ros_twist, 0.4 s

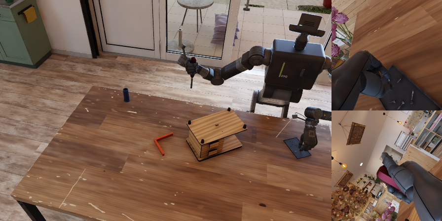R 242 -541 1179, 30 91 30, 92 -35 15, 0, tips 64 97 78, 21 40 86, 5 32 74, -10 30 69, -29 42 75. L 389 115 800, 2 -10 -99, -98 -18 0, 0, tips 15 -36 124, 16 -58 125, 6 -44 74, -10 -40 66, -21 -40 58. Base. Camera 1574 -375 2065, -70 -20 -69, -27 96 -1

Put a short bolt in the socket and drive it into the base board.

right_twist: {linear: {x: -0.001, y: 0.001, z: 0.000}, angular: {x: 0.00, y: 0.00, z: 0.00}}
right_gripper: {position: 0.000}
right_thumb: {thumb_x: 0.000, thumb_y: 0.000, thumb_z: 0.000}
right_index: {index_x: 0.000, index_y: 0.000, index_z: 0.000}
right_middle: {middle_x: 0.000, middle_y: 0.000, middle_z: 0.000}
right_ring: {ring_x: 0.000, ring_y: 0.000, ring_z: 0.000}
right_little: {little_x: 0.000, little_y: 0.000, little_z: 0.000}
left_twist: {linear: {x: -0.022, y: 0.053, z: -0.006}, angular: {x: -0.35, y: -0.12, z: 0.42}}
left_gripper: {position: 0.000}
left_thumb: {thumb_x: 0.000, thumb_y: 0.000, thumb_z: 0.000}
left_index: {index_x: 0.000, index_y: 0.000, index_z: 0.000}
left_middle: {middle_x: 0.000, middle_y: 0.000, middle_z: 0.000}
left_ring: {ring_x: 0.000, ring_y: 0.000, ring_z: 0.000}
left_little: {little_x: -0.001, little_y: 0.002, little_z: 0.001}
cmd_vel: {linear: {x: 0.000, y: 0.000}, angular: {z: 0.000}}
